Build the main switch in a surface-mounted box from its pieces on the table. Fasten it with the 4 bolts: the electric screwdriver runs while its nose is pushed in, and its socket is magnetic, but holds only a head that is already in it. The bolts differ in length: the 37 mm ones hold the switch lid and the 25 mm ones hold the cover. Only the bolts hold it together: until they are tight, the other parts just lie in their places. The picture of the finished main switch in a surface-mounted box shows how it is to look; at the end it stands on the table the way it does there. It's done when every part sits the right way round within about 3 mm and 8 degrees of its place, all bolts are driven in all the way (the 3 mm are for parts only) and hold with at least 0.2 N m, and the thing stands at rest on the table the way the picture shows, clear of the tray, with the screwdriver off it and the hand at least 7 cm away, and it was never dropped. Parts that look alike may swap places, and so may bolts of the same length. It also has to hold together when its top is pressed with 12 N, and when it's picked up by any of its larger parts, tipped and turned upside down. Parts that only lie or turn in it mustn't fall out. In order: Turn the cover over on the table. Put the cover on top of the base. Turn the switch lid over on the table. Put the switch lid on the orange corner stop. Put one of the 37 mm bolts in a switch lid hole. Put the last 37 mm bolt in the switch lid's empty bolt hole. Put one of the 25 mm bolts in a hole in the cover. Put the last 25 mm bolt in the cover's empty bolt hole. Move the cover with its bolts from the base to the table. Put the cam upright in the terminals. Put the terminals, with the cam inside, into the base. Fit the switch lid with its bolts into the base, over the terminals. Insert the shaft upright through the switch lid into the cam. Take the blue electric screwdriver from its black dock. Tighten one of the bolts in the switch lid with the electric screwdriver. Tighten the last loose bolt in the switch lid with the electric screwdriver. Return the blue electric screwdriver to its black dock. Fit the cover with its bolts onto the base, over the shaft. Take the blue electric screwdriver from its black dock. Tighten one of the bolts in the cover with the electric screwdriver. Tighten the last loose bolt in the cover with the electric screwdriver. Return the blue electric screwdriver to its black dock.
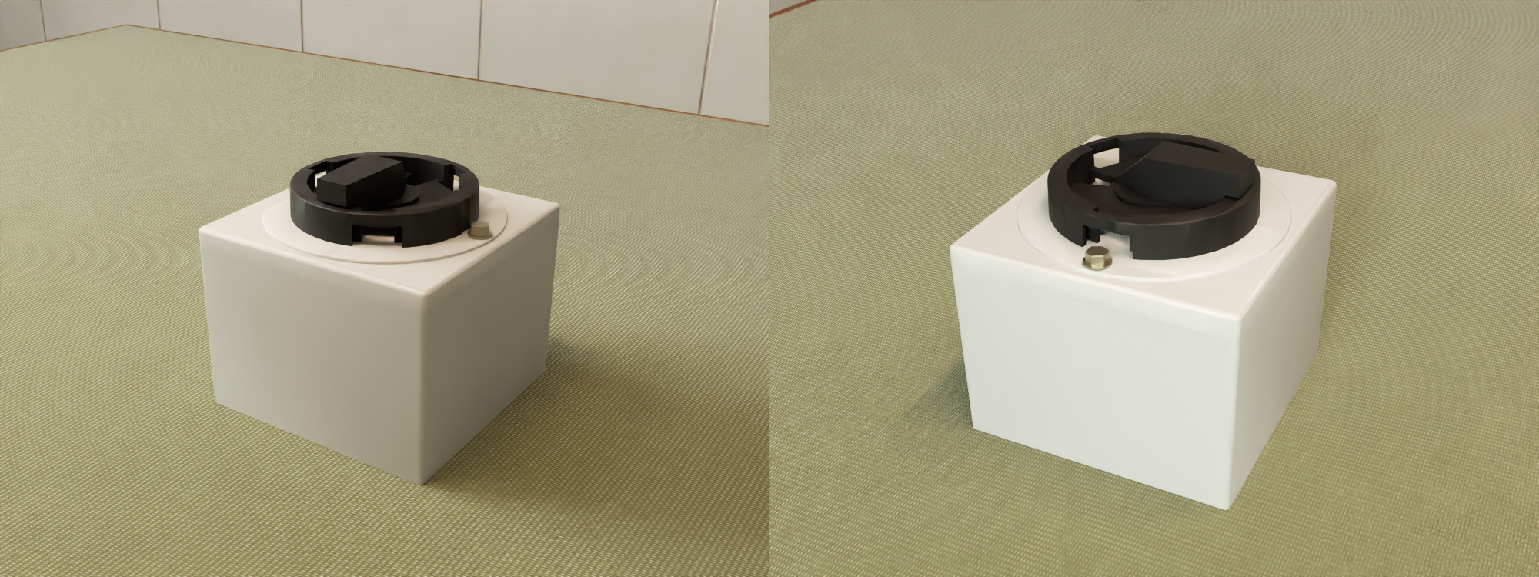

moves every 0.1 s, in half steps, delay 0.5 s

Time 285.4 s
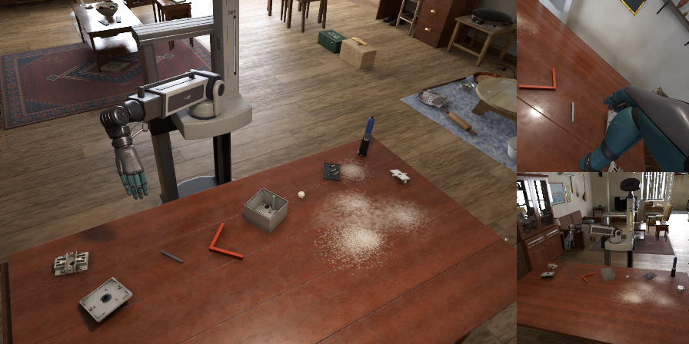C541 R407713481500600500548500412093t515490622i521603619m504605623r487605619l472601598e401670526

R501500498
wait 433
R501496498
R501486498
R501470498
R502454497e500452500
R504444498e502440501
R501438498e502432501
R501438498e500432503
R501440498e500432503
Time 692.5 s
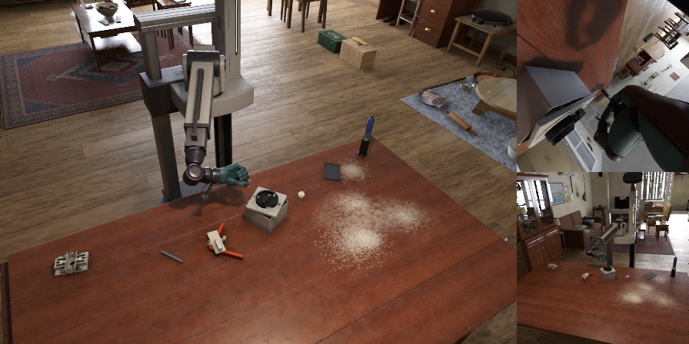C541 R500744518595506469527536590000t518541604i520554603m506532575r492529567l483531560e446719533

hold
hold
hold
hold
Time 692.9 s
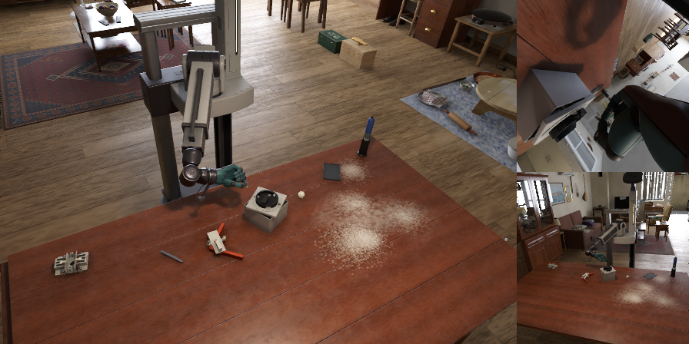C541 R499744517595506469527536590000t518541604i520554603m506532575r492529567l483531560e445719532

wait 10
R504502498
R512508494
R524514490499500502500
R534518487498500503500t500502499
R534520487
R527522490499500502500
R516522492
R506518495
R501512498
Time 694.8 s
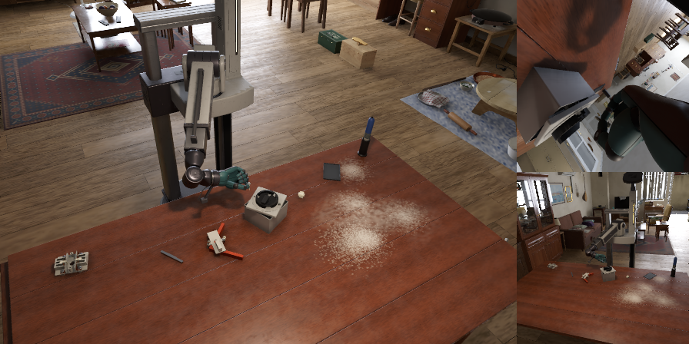C541 R504747516595507469526537589000t518541604i520554603m506532575r492529567l483531560e449720531

R500506500
hold
hold
hold
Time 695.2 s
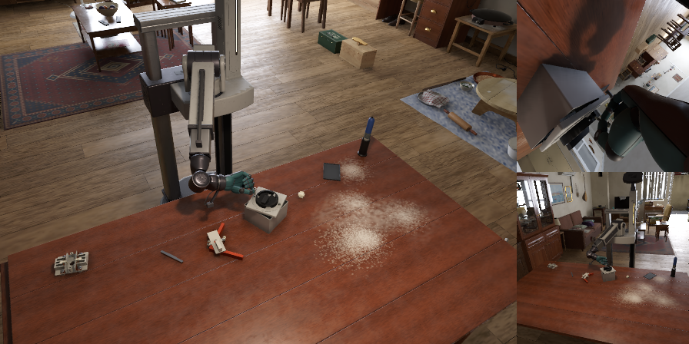C541 R507752514595507469526537589000t518541604i520554603m506532575r492529567l483531560e452724529

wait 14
R494504498505500496500
R490506497507500493500
R492506497505500494500
R498504496
R501504498
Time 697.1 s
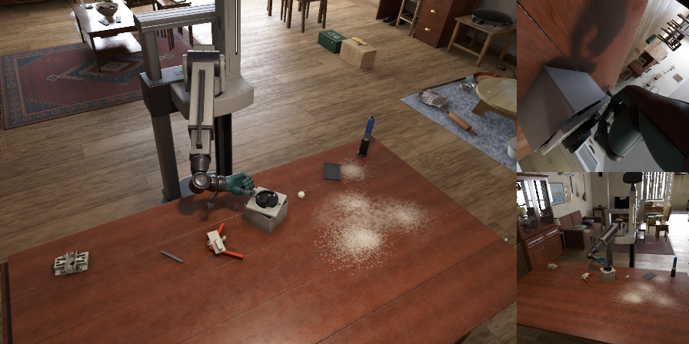C541 R507752515595507469526537589000t518541604i520554603m506532575r492529567l483531560e452724529

hold
R500502500
hold
hold
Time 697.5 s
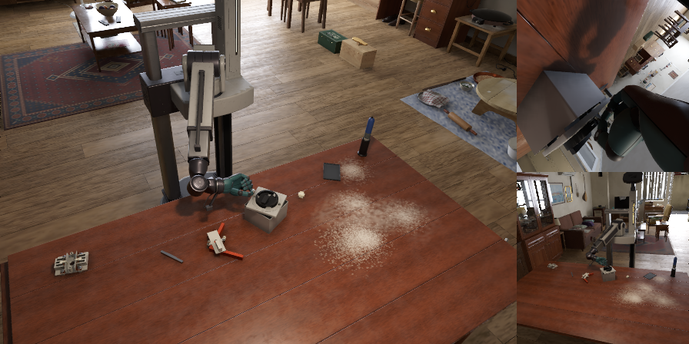C541 R506753514595504469528533590000t518541604i520554603m506532575r492529567l483531560e450727528

R500500500
hold
R500502500
R501502498503498500500
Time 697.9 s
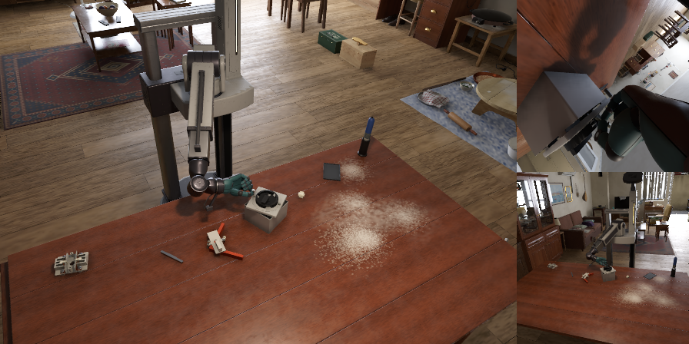C541 R506753515595505469527533590000t518541604i520554603m506532575r492529567l483531560e450728528

R501502498506500502500
R501502496509500501500
R501502496510500503500
R501502496508500503500
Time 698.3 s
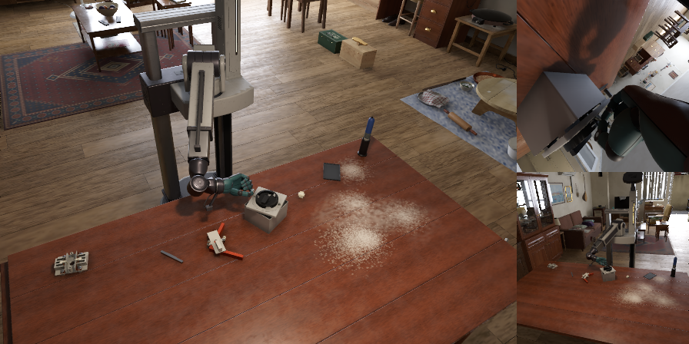C541 R506753515595505469527533590000t518541604i520554603m506532575r492529567l483531560e450728529

R501500498
hold
hold
hold
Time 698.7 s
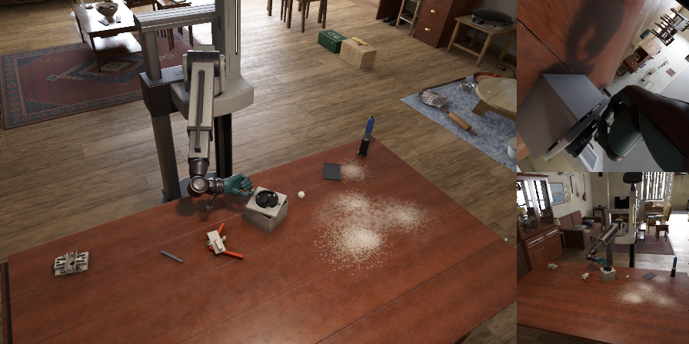C541 R506754514595507470527529592000t518541604i520554603m506532575r492529567l483531560e450728527

hold
hold
hold
hold
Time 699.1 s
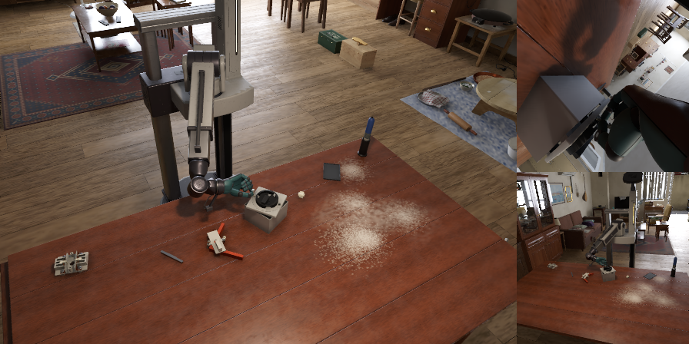C541 R506754514595509470527528592000t518541604i520554603m506532575r492529567l483531560e451728527

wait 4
R501500498500500503500
R502498497498500503500
R502496497490500500500
R500498497487500498500
hold
hold
R501500498
hold
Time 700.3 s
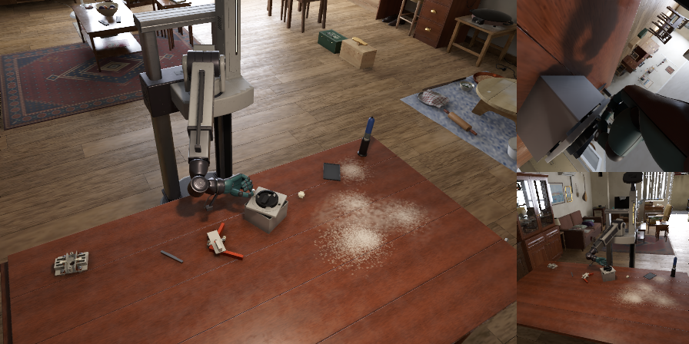C541 R506753514595509470526531591000t518541604i520554603m506532575r492529567l483531560e451726527

hold
hold
hold
hold
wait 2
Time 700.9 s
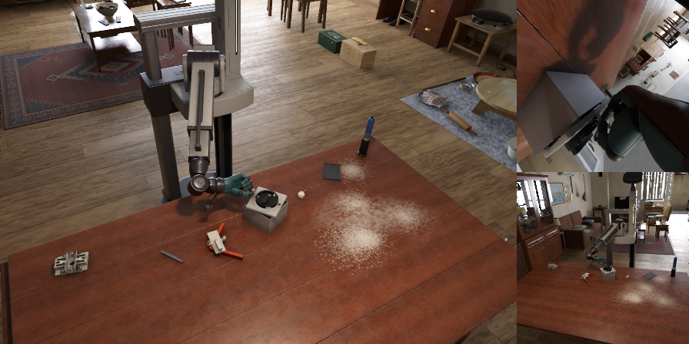C541 R506753514595507469527534590000t518541604i520554603m506532575r492529567l483531560e451726528

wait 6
Rt501503498
R503502500499502502500
R507502500498502506500
R507504500498502506500
R503504500
R500504500
hold
hold
hold
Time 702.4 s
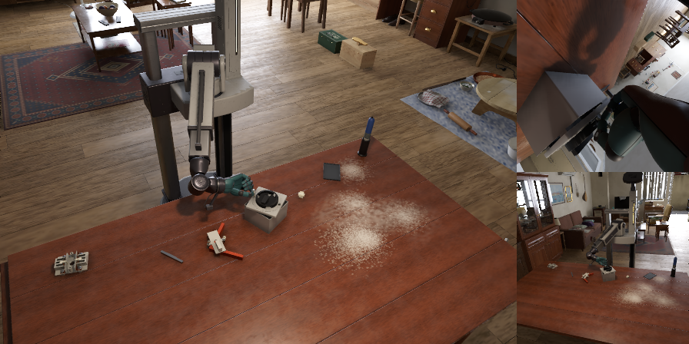C541 R507753514594509468527536590000t518541604i520554603m506532575r492529567l483531560e452725529

R500502500
hold
R500500500
R500500500
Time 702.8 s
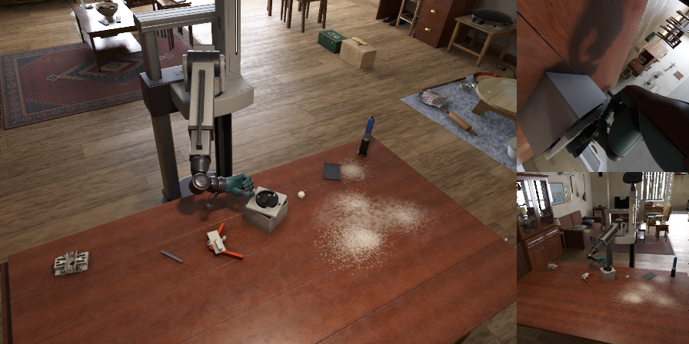C541 R507754514594509468527536589000t518541604i520554603m506532575r492529567l483531560e452726529

R500500500502500501500
R501502498504500501500
R502502497506500502500
R501502496510500503500
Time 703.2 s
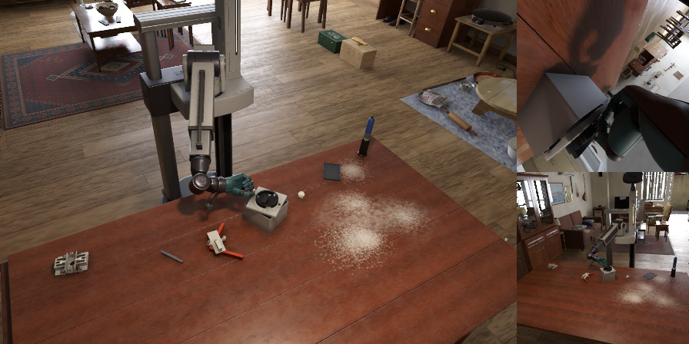C541 R507754515594509468527536589000t518541604i520554603m506532575r492529567l483531560e452726529

R500500497510500503500
hold
hold
hold
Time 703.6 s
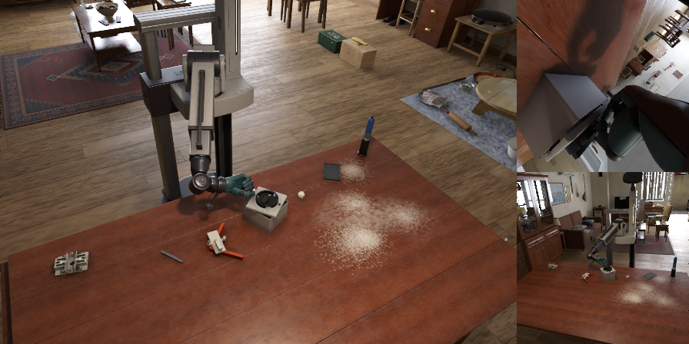C541 R507754515594511468527534590000t519541604i520554603m506532575r492529567l483531560e452726529

hold
hold
hold
hold
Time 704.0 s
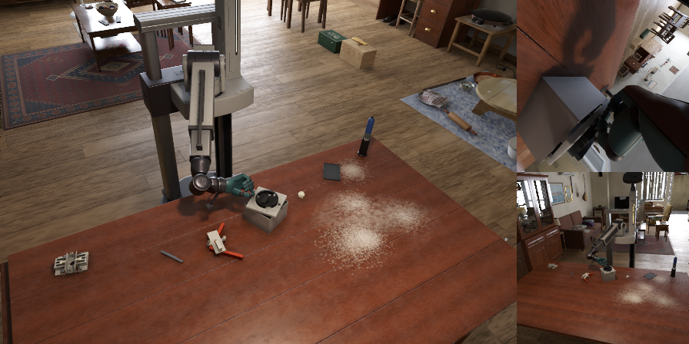C541 R507754514594513469526530592000t519541604i520554603m506532575r492529567l483531560e452726528

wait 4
R501500498502500501500
R502500497509500504500
R502500497517500507500
R501500496521500508500
R501502496521500505500
R501502496519500504500
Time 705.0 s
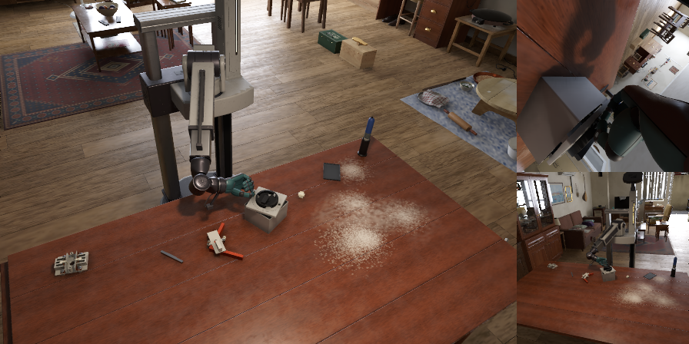C541 R507754514594514469526530592000t519541604i520554603m506532575r492529567l483531560e452726528

R501502496518500506500
R502502494518500506500
R501502496516500505500t500503499
R500500497510500503500
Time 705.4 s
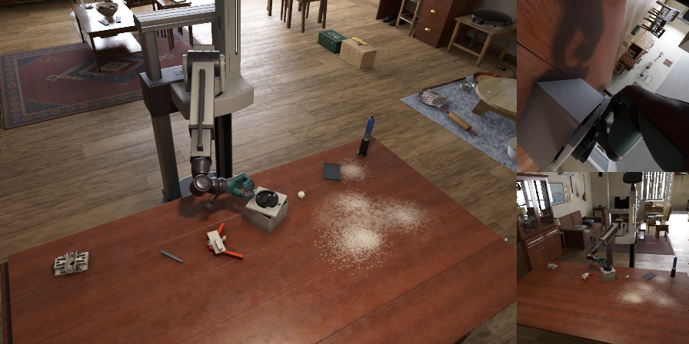C541 R507755514593522471525518595000t519541604i520554603m506532575r492529567l483531560e453725525

hold
R501500498
hold
hold
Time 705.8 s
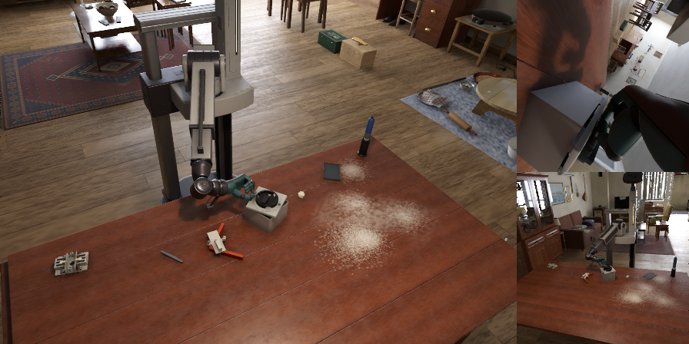C541 R507755514592529475525507597000t519541604i520554603m506532575r492529567l483531560e454726522

hold
hold
hold
hold
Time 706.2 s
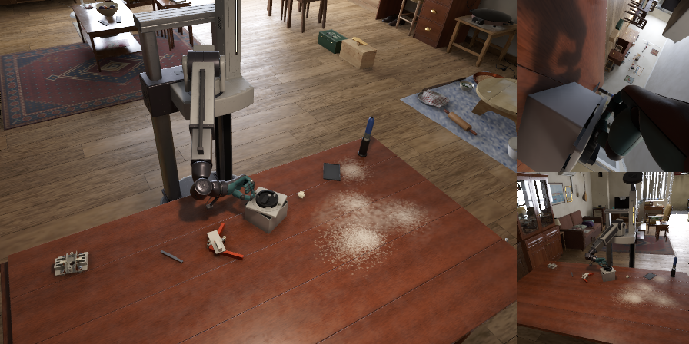C541 R507755514592530475525505597000t519541604i520554603m506532575r492529567l483531560e454725522

Rr500501500
Rt500501499i500499499r500501500
Rt500499500i500501500r500500499l500500499
Rr500499499l500500499
Rt500499500l500500499
Rt500496501i500504501m500501503r500500502l500500502
Rt500493500i499507502m500502507r500500503
Rt499491500i498509502m500502508l500500506
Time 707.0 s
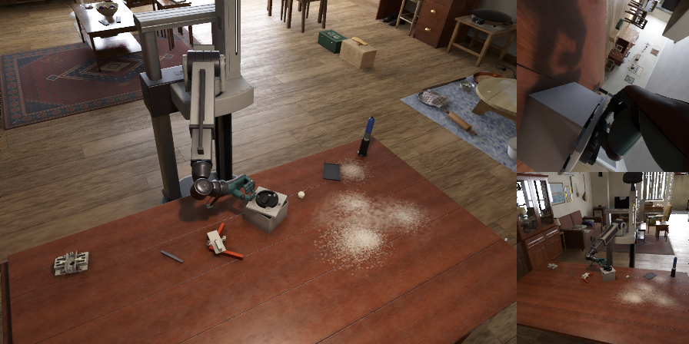C541 R507755513592530475525505597000t519541604i520554603m506532575r492530568l483531560e454726522

Rt499491500i498509501m500502508r500500503
Rt499494501m500501504r499502507l500501505
Rt500498500m500501503l500502504
Rm500501502r499502505l500502504
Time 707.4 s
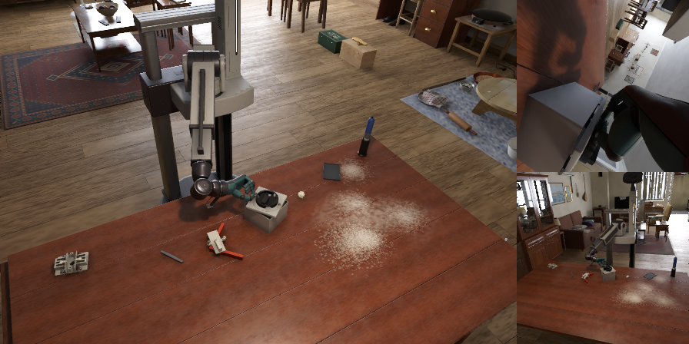C541 R507755513592530475525505597000t518539604i520556603m506533576r492529568l482531560e454726522

hold
Rl500500503
hold
hold
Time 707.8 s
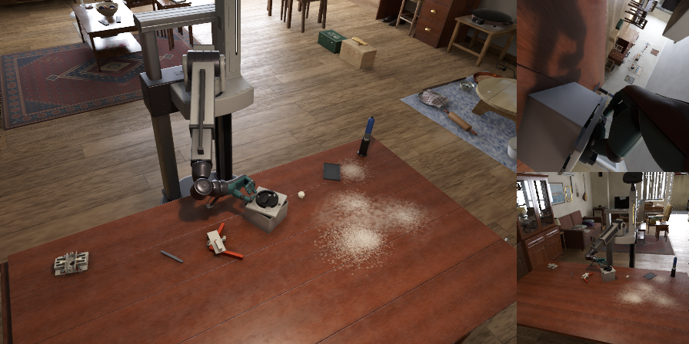C541 R507755513592530475525505597007t518529605i518566605m506535585r491530575l482532566e454726522

Rl500500501
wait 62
R496494499496500499500
R487484501490500497500
R479468505482500494500
R475456507471500492500
R478458506471500492500
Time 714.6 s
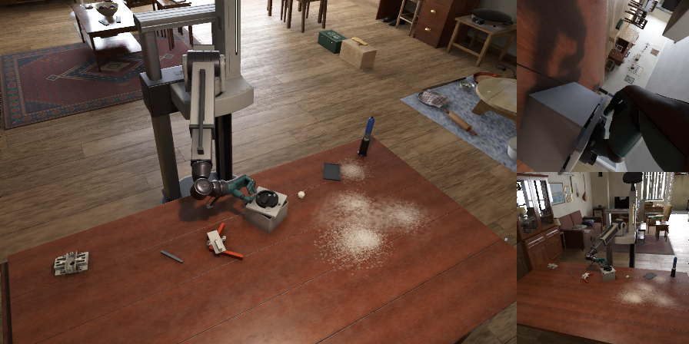C541 R507755513592530475525506597007t518529604i518567605m507536587r491531578l482532570e454726522

R485468504477500494500
R492482501486500495500
hold
hold
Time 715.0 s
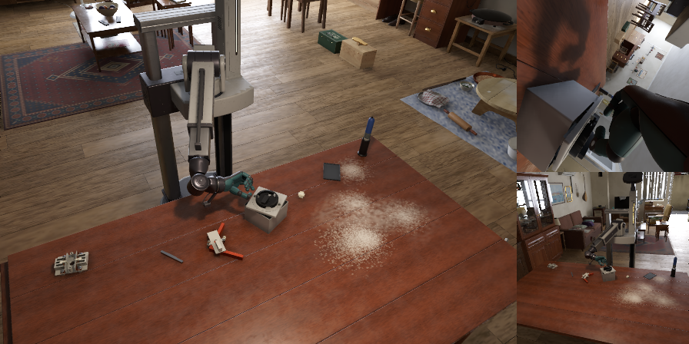C541 R503748515593521471525520595007t518529604i518567605m507536587r491531578l482532570e450720526

R501500498
hold
hold
Rt500499502i500501503m500501502
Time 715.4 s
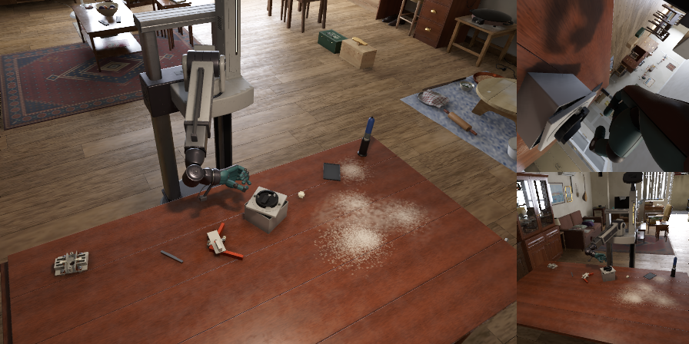C541 R501744515594516469526527593007t518529604i518567605m507536587r491531578l482532570e448716529

Rt500493508i499510511m499506509
Rt502479515i501523515m497527529
Rt499469516i503530512m499547534
Rt498473511i506526504m501554526
Rt497479503m502544510
Rt498489500i504507498m502527501
hold
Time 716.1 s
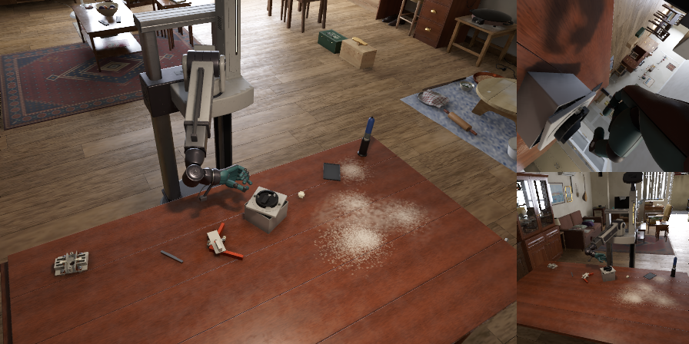C541 R501744515594516469526527593022t518522612i517577615m505543598r491531578l482532570e448716529

hold
Rt499499500
hold
hold
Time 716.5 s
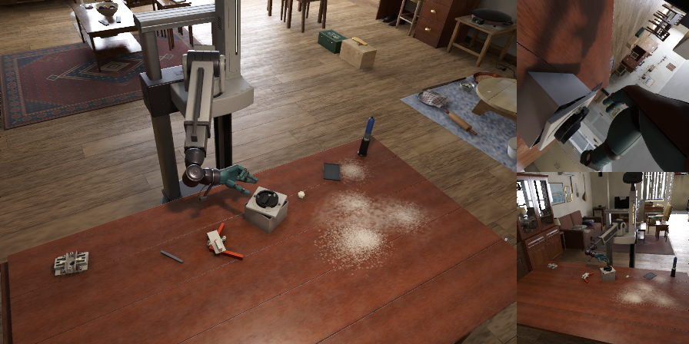C541 R501744515594516469526527593093t516492622i523602619m506600624r491531578l482532570e448716529

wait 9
R501498498493498500500
R504496498486496499500
R505490496478492496500
R506486495469490495500
R508486496465490494500
R509486494464488496500
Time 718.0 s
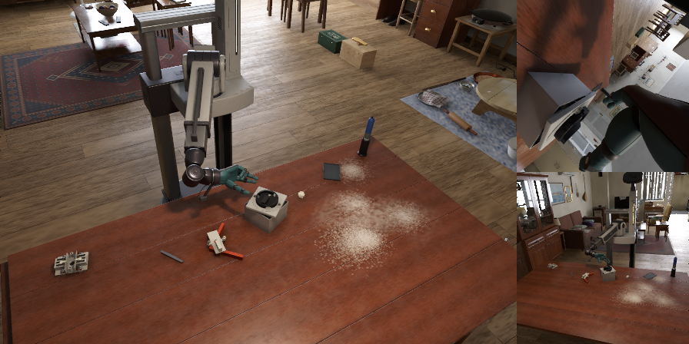C541 R501744515594516469526527593093t515490622i524604619m507605623r491531578l482532570e448716529

R509486494464488496500
R509486494464488496500
R508488496465488494500
R506488495465486494500
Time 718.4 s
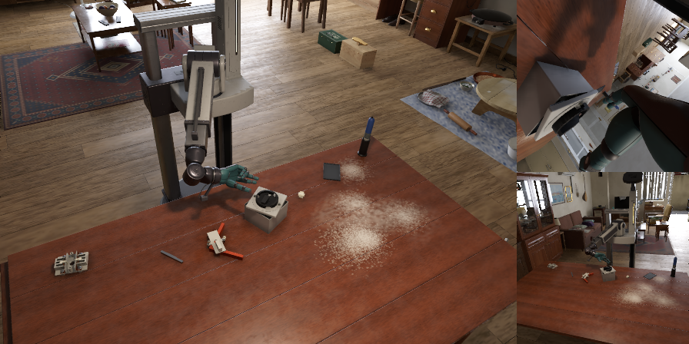C541 R502742515596508472521544587093t515490622i524604619m507605623r491531578l482532570e449714529

R506490495465486494500
R509490494464486496500
R508492496464486496500
R508492496466486495500
